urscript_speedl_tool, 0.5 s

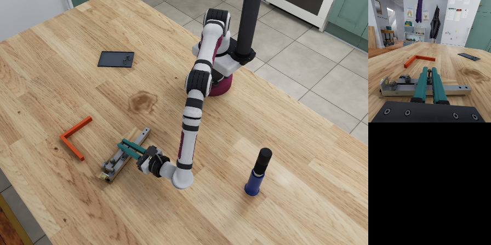R -205 872 560, -80 14 58, 59 -1 81, 11. Camera 940, 0 80 60, 100 0 0

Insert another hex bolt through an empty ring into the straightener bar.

speedl(in_tool([-0.008, 0.000, 0.001, 0.00, 0.00, 0.00]), a=5)
rq_move(233)
